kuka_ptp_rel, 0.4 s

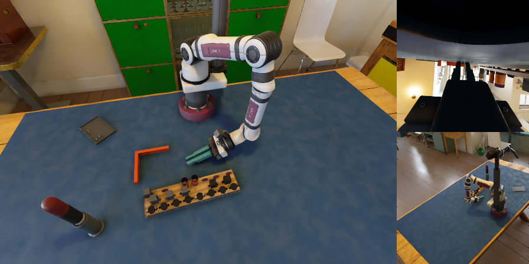R joints -27 64 117 -88 76 -21, 287 -78 13, 5 -91 -42, 100 6 0, 9. Camera 654 -95 614, -63 9 -77, 18 98 -3

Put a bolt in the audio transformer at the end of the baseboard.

PTP_REL {A1 0.49, A2 -2.23, A3 0.96, A4 1.48, A5 -0.31, A6 -1.83}
GRIP(0.0)
